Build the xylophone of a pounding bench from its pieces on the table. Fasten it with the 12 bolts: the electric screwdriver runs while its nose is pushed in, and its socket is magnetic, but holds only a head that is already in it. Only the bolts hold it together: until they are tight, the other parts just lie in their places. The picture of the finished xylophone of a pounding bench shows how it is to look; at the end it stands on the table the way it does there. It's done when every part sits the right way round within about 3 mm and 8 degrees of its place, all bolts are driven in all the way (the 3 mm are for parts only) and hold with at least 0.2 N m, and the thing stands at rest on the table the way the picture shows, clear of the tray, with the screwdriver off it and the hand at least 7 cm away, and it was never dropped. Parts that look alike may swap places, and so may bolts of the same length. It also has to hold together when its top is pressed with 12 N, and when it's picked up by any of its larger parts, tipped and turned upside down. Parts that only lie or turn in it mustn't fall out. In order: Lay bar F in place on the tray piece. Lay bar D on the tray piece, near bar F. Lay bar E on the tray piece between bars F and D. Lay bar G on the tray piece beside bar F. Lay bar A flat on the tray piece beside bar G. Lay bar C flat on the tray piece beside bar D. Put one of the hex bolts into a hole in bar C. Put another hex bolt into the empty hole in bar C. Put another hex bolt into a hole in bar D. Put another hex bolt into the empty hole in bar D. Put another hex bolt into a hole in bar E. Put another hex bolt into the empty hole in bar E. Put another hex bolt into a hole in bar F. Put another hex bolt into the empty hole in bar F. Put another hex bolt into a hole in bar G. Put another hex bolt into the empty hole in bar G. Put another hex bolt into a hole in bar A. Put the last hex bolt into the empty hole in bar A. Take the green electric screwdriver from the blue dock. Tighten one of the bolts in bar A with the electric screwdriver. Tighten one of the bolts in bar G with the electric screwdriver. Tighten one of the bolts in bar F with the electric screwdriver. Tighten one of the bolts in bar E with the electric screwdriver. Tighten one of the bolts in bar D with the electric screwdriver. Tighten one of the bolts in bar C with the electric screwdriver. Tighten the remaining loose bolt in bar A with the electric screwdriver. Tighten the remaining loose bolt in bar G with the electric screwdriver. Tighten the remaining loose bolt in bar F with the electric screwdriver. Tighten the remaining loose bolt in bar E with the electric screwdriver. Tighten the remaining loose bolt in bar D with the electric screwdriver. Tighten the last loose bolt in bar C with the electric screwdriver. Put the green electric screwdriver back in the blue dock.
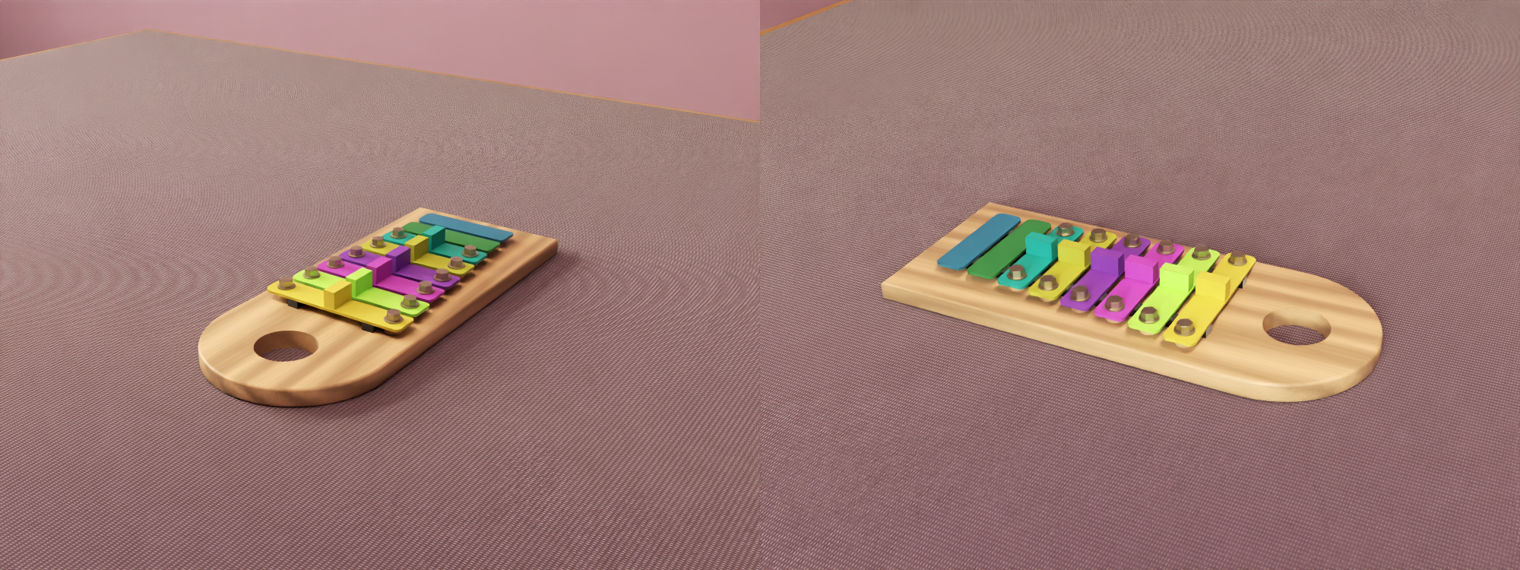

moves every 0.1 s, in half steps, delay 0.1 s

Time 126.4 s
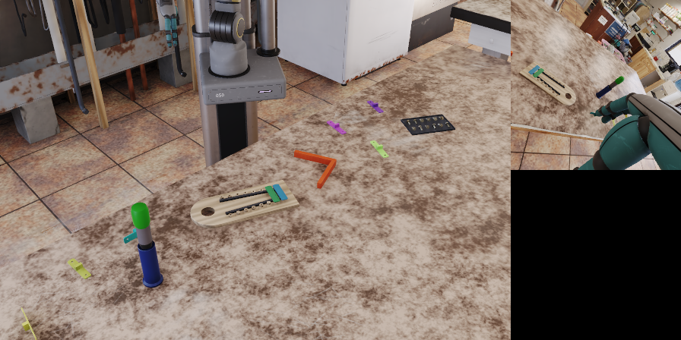C535 R437651628500600500513500401081t513490603i518589604m503589605e472611719

R499500497
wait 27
R500502500
R500508500e500508500
R500518500e500520500
R499532497e500532500
R499544497e500544500
R499554497e500556500
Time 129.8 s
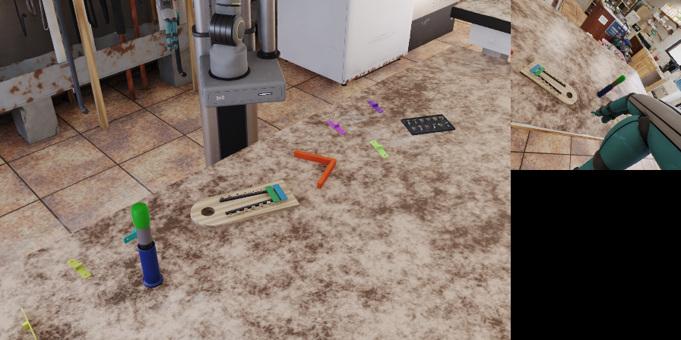C535 R437654628500600500513500401081t513490603i518589604m503589605e472613720

R498564499e500568500
R498574499e500578500
R498582499e500588500
R501588498e500598500
R501594498e501610498
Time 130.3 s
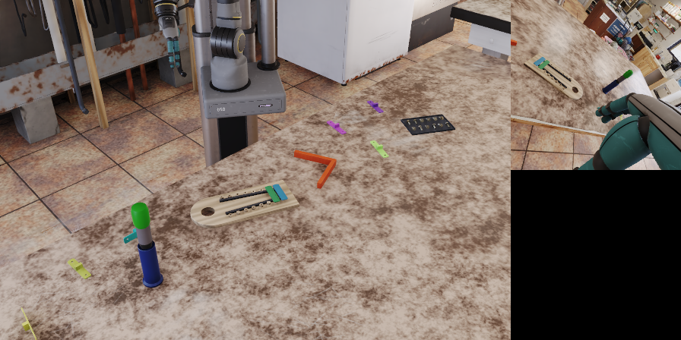C535 R436670628500600500513500401081t513490603i518589604m503589605e472627720

R501598498e499624497
R499598497e500636496
R498598499e500648496
R498596499e501658494
R498592499e501666494
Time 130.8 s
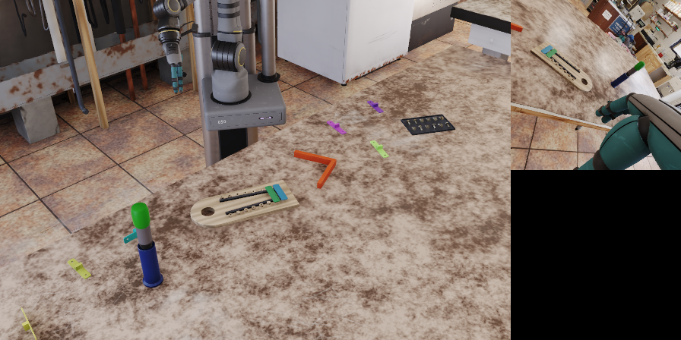C535 R437690628500600500512500401081t513490603i518589604m503589605e471640720

R499588497e501672494
R499580497e503676495
R499572497e504676493
R499562497e504672493
R499550497e504666493
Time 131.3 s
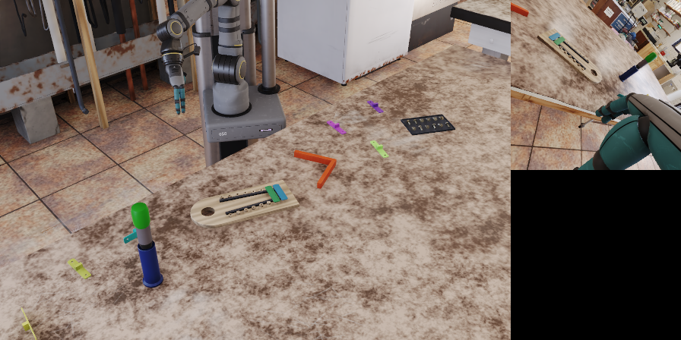C535 R437707628500600500512500401081t513490603i518589604m503589605e471652720

R499538497e504654493
R499526497e504638493
Re504618493
Re504598493
R498502499e501578494
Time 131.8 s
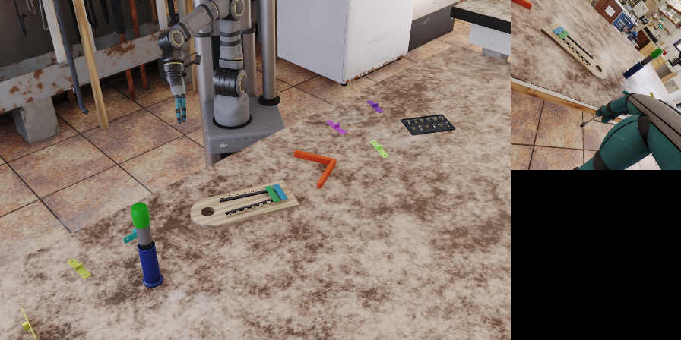C535 R437712628500600500513500401081t513490603i518589604m503589605e471665720

Re500558496
hold
hold
hold
hold
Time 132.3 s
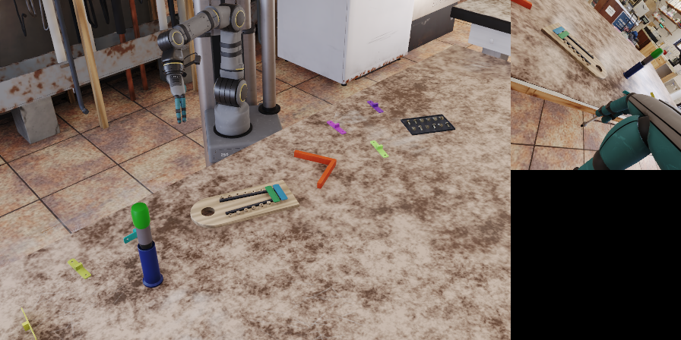C535 R437712628500600500513500401081t513490603i518589604m503589605e472672720

Rm500499500
Ri498500500m500484499
Ri496500500m500463488
Ri496500500m501453468
Ri497500500m502465463
Rm501485474
Rm501496489
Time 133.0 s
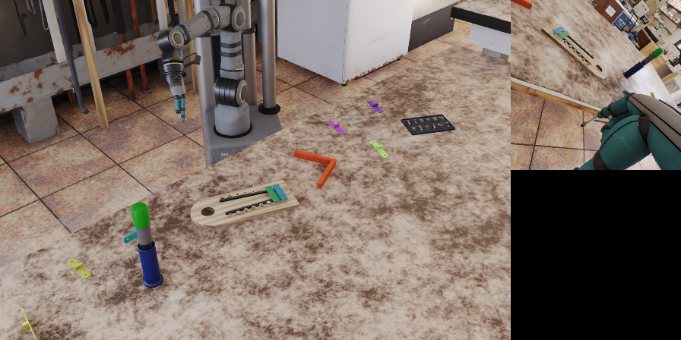C535 R437712628500600500513500401061t513490603i513589604m505538572e472672720

Rm500499495
Rm500500496
hold
hold
B502500505
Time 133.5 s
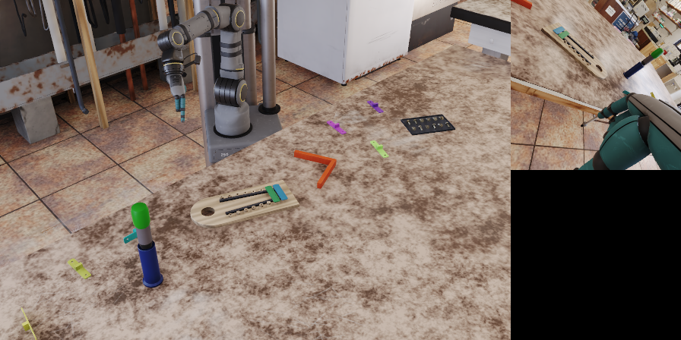C535 R437712628500600500513500401061t513489603i513589604m505537563e472672720

B506499516
B511499530
B515498543
B519498555
B523498564
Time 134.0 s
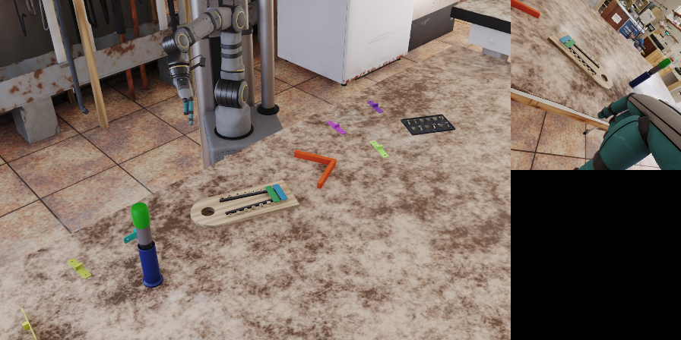C535 R447712620500600500523500403061t513489603i513589604m505537563e472672714

B525499570
B526498574
B527498575
B526498574
B525498570
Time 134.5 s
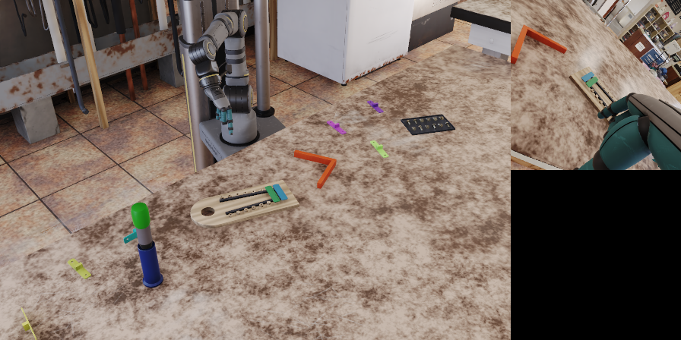C535 R477712605500600500548500412061t513489603i513589604m505537563e477672702

B522498563
B519499553
B515499542
B510499529
B505499515
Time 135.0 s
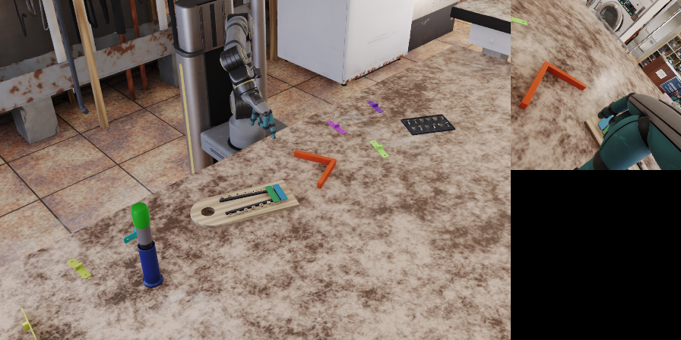C535 R500712599500600500563500423061t513489603i513589604m505537563e481672695

hold
hold
hold
hold
hold
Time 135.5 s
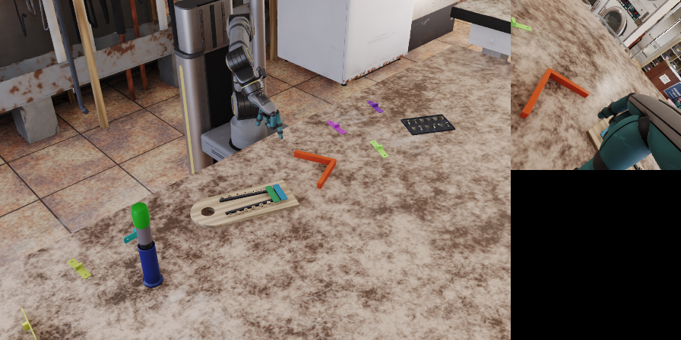C535 R503712599500600500565500424061t513489603i513589604m505537563e481672694

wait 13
R501500498t500502500i500499500
R509504493500502500500t500507501i500494501
R519510488500504500500t500512501i500488501
R538520476500508500500t500515501i500485501
R557528467500514500500t500513500i500487500
R579536466500516500500t500512500i500487500
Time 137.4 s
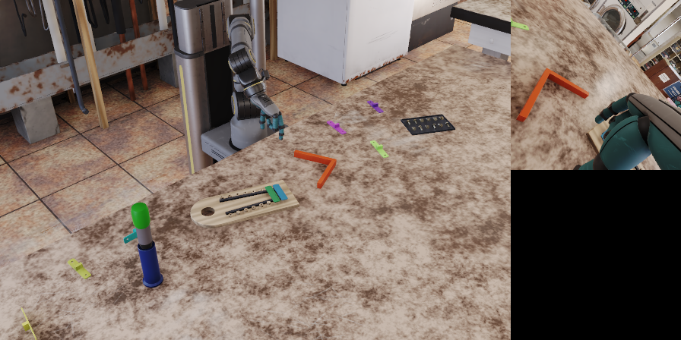C535 R507714597500600500563500423039t513503605i513574605m505537563e482672692

R595536473500518500500t500513500i500488500
R606532494500518500500t500512500i500488500
R614524517498516499500t500509500i500493500
R618516540498512499500t500507500i500495500
R619512557498510499500t500503500i500496500
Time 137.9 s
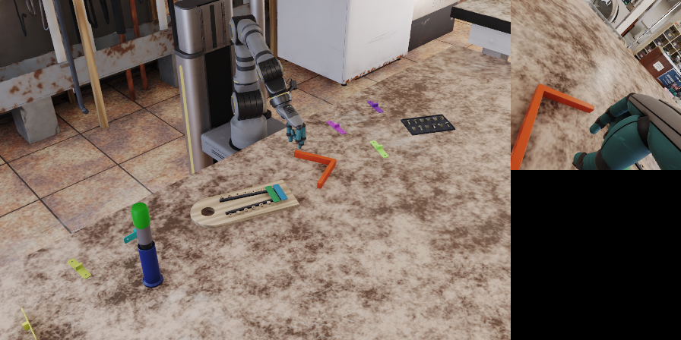C535 R527720595500600501553501416015t513520605i513558605m505537563e485671689

R620508567500510500500t500501500i500498500
R621508570500510500500t501508498i501490498m500500498
R621506570500510500500t501516495i502484495m500500497
R619506569501508498500t499500500i499501500m501500500
R616508572501508498500m500500501
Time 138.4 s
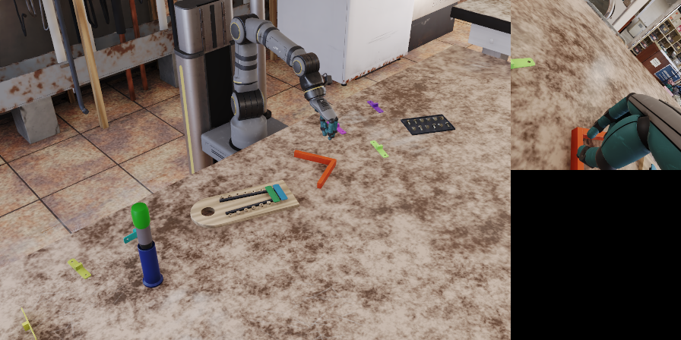C535 R551722608499600500547501412000t514532602i515545603m505537561e487671690

R613506577499508497500
R602506587501508498500
R591506594501508498500
R576506606500508500500
R564506615500508500500
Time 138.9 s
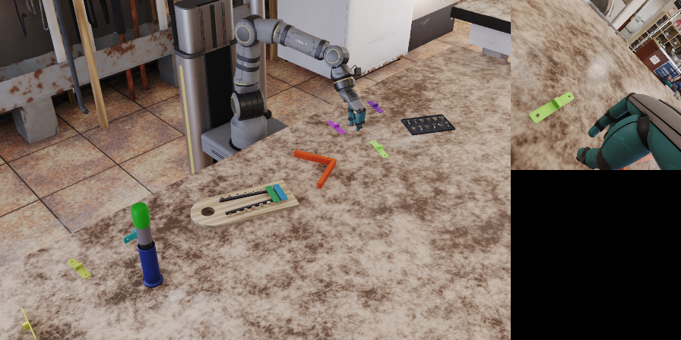C535 R572724625499600501542501409009t512524604i513554605m505537562e491671685

R556504624
R551504626501506498500
R548504626501506498500
R548504626500508500500
R548502626
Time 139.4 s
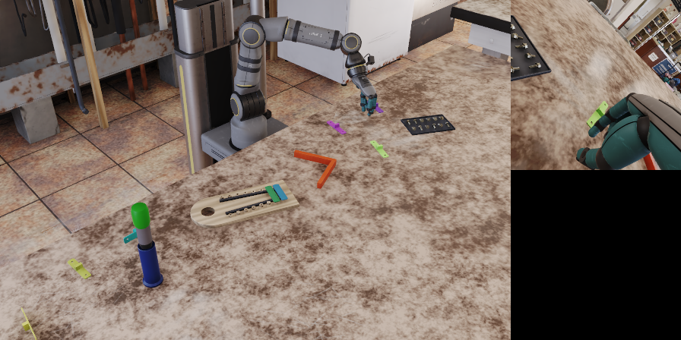C535 R583725648499600501539501408009t512523604i513554605m505537562e493672684

R548502626500506500500
R545502620501506498500e572522454
R540504608501506498500
R530504586
R521502562
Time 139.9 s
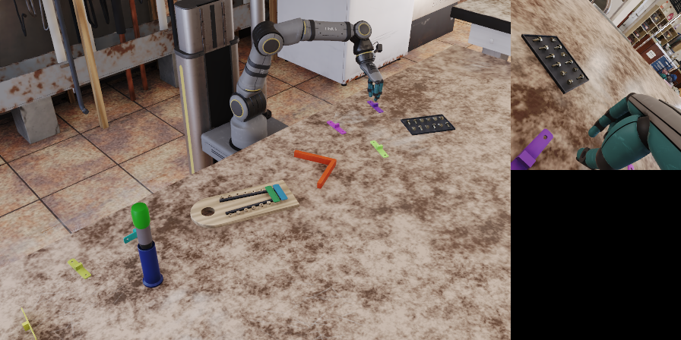C535 R592725673499600500534500406009t512523604i513554605m505537562e505675675

R512502538500502500500
R506500517
hold
hold
hold
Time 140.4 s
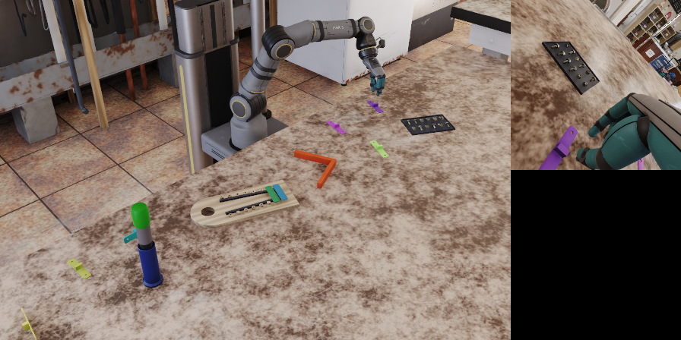C535 R595726682499600500533500406009t512523604i513554605m505537562e512677675

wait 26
R499502497
R501510498
R503524499500498500500
R503540502
R505550503
R505552503503498499500
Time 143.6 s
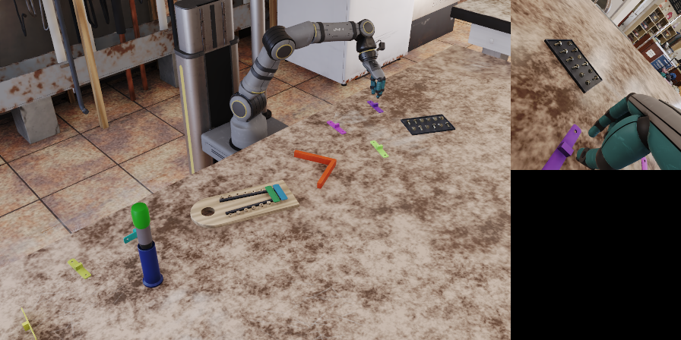C535 R596729682499600500534500406009t512523604i513554605m505537562e512678674

R504546500
R501534498
R501522498
hold
hold
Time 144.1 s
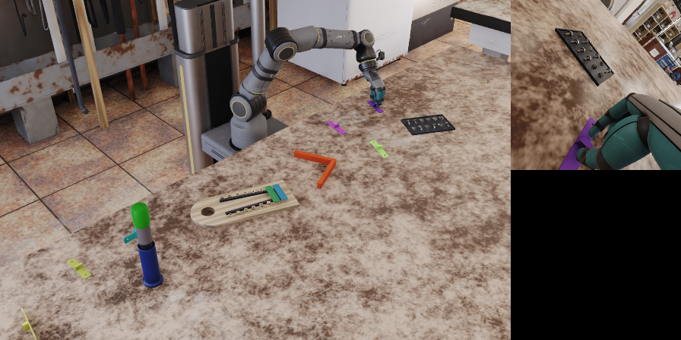C535 R596738682499600501534501406009t512523604i513554605m505537562e514679673

R498500499
Rt500501500
Rt500505500i500496500
hold
Rt500505500i500496500
Rt500504500i500496500
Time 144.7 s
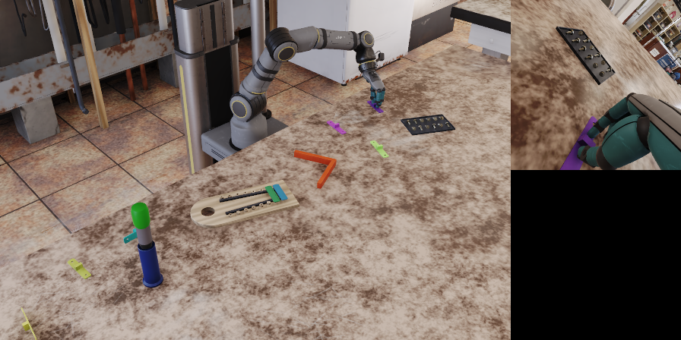C535 R596738682499600501534501406005t512527604i513552605m505537562e514679673

Rt500504500i500496500
Rt500501500i500495500
Rt500499500i500495500
Rt501504499i501497499
Rt501506498m500500498
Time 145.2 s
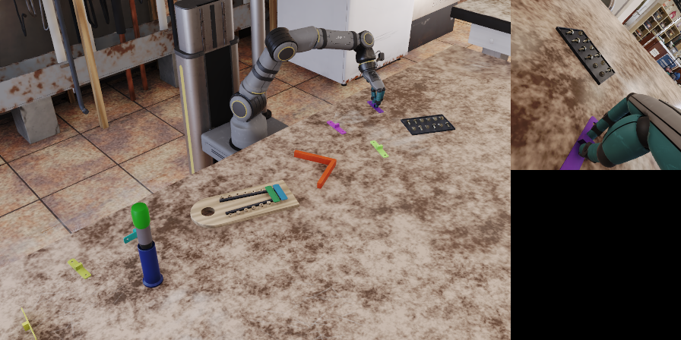C535 R596738682499600501534501406000t512529605i513547606m505537562e514679673

Rt501507498i501497498m500500497
Ri500496499
Rt500505499m500500498
hold
Rm500500499
hold
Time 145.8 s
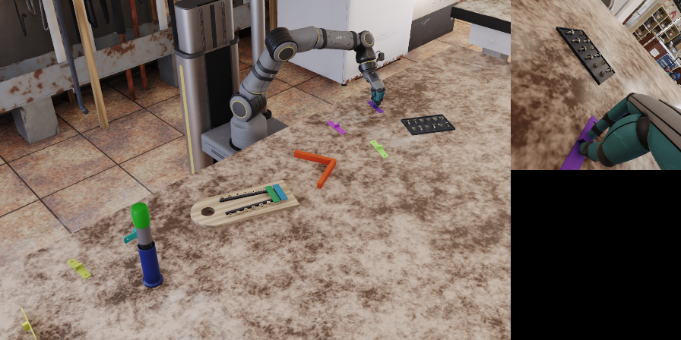C535 R596738682499600501534501406000t513531605i514547605m505537558e514679673

hold
hold
hold
Ri501495498
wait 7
R499496497
R499490497
R495476492
R489462487
R477448472
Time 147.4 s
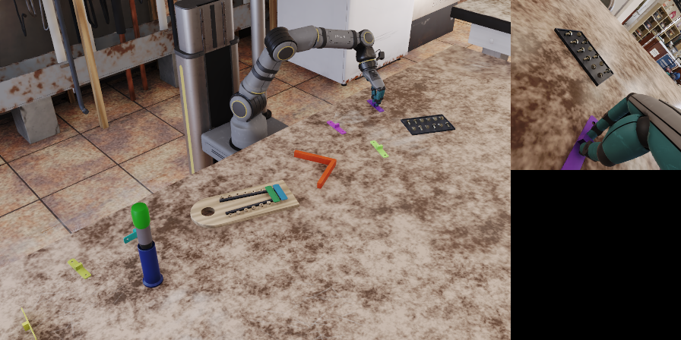C535 R596736681499600501534501406000t512531605i514547605m505537558e513678674

R465440458
R449440437
R436450420
R426466409499500502500
R420482403t501505499
